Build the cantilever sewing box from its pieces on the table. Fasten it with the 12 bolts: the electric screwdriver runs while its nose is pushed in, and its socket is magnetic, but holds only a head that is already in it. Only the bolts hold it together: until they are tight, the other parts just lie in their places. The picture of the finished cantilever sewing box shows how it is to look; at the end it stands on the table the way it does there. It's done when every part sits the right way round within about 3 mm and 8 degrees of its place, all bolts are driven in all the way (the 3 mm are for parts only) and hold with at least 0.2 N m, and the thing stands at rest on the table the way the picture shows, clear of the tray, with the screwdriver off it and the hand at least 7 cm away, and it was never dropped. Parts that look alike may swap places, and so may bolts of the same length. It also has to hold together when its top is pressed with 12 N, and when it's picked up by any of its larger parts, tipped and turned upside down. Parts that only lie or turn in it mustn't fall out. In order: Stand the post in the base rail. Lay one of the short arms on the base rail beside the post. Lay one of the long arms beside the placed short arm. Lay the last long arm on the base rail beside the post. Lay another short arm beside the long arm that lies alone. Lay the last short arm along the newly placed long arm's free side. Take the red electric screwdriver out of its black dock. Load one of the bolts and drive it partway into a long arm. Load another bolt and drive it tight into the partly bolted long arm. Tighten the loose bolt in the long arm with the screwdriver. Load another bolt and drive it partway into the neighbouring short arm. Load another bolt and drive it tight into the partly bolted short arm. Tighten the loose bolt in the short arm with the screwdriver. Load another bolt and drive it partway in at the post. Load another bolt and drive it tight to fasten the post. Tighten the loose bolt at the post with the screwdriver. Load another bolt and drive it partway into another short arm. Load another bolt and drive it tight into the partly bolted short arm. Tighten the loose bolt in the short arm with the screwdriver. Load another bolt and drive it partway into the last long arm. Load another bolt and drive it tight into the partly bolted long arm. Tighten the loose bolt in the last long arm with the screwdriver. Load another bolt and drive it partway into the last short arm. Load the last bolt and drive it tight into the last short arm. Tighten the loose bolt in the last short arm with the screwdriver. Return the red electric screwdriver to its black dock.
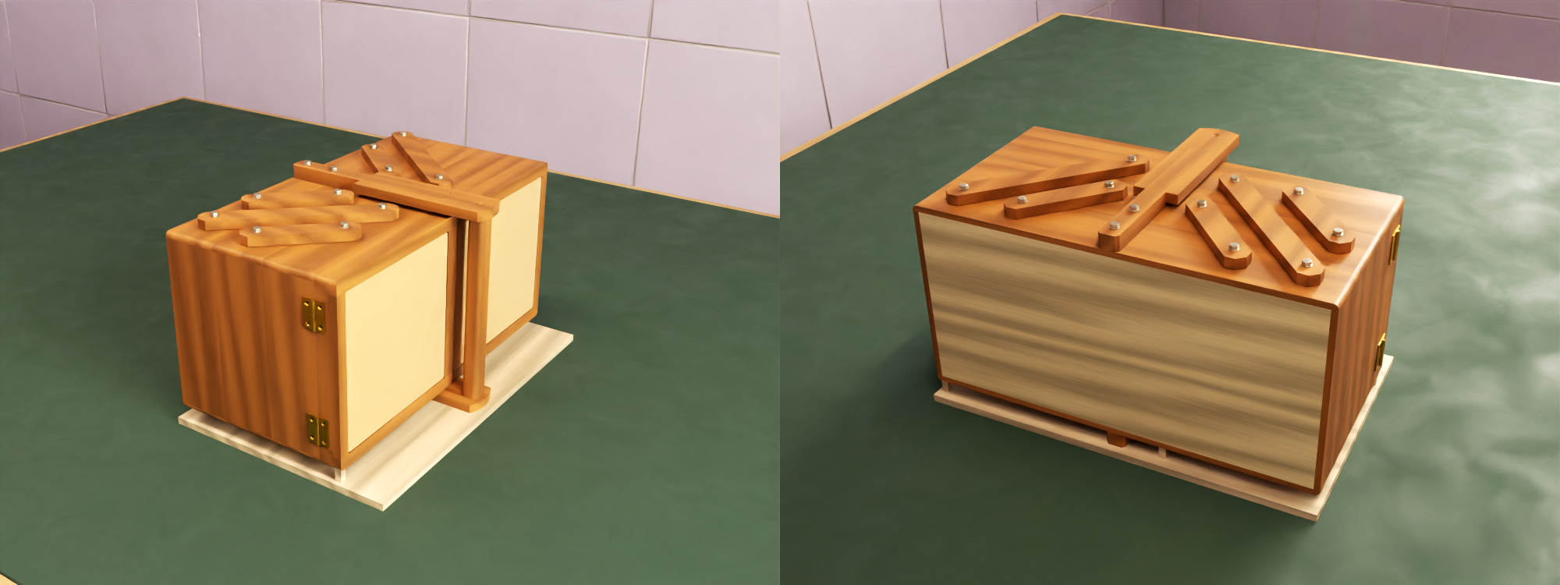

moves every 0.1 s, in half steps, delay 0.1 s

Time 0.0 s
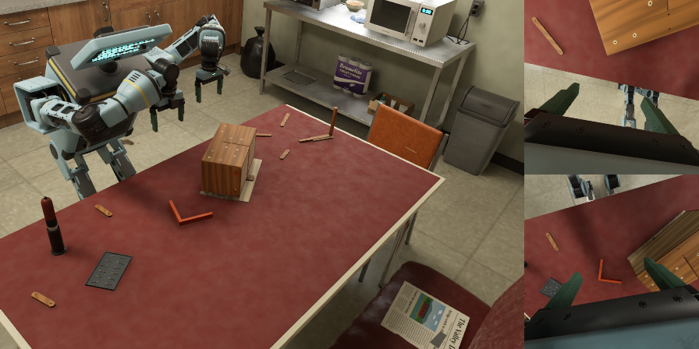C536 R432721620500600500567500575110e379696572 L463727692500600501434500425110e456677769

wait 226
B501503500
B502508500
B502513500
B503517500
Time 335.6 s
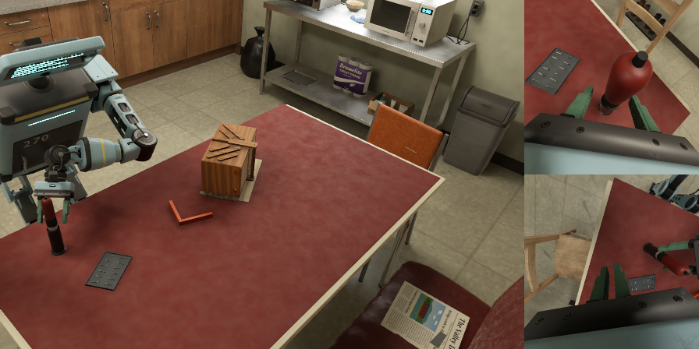C536 R329728488500600500515500599011e256695498 L352763524505571429400501493064e408739612

Le503496499
Re497494503 L500500500
L500500500500500500460
L500498500500500500460
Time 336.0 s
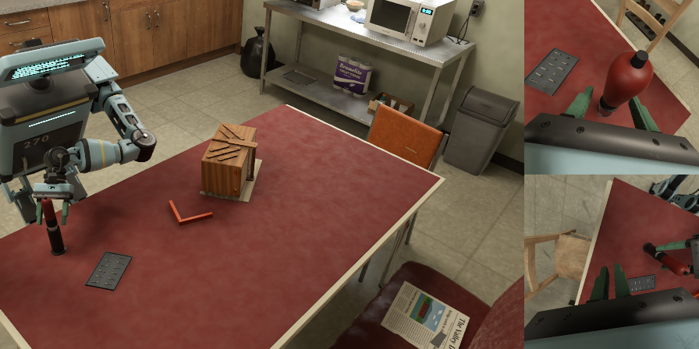C536 R329728488500600500515500599011e256695498 L352764523505571429400501493064e408739611

L500498500499500502460
L500502500499500502460
L502502501500500500490
L500502500501500498490
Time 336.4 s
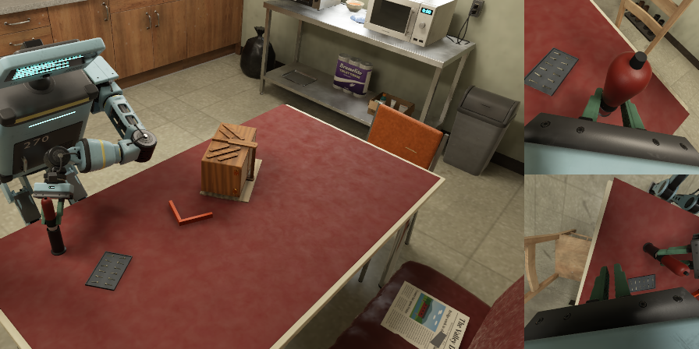C536 R329727488500600500515500599011e256694498 L352763523504570429400500494033e408740611

L500502500501500498490
hold
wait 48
L502498501
L502488501
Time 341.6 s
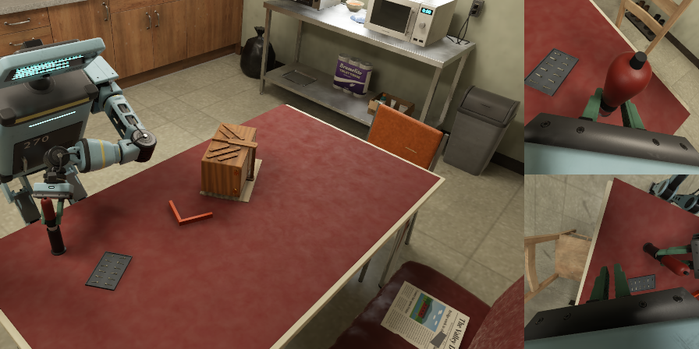C536 R329727488500600500515500599011e256694498 L352763523505570429400501494033e408740611

L502476501
L501466503
L499464504
L499462502
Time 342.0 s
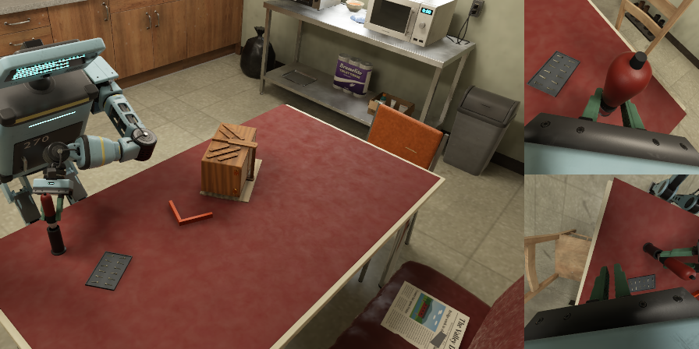C536 R329727488500600500515500599011e256694498 L352759523505571429400501494033e408738610

L500460500
L500456500
L500450500
L501448498e502466490
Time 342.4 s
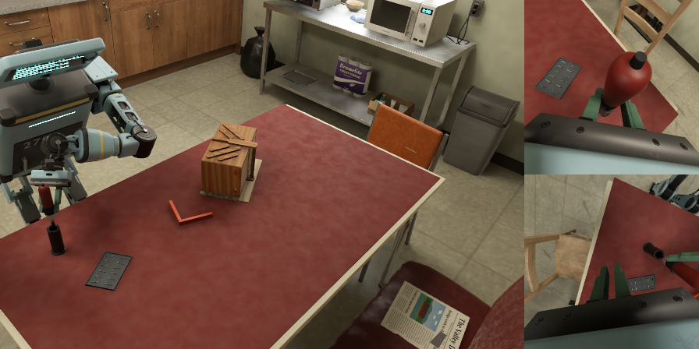C536 R329728488500600500515500599011e256694498 L352750523505571429400501494033e408734608

L501446498
L502436501
L508426507
L525424524
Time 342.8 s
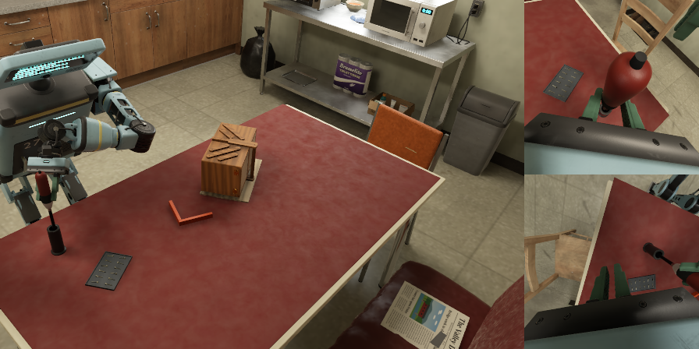C536 R329728488500600500515500599011e256695498 L353737523505571429400501494033e408726606

L546426543
L565434554e550470542
L574444558
L574458558
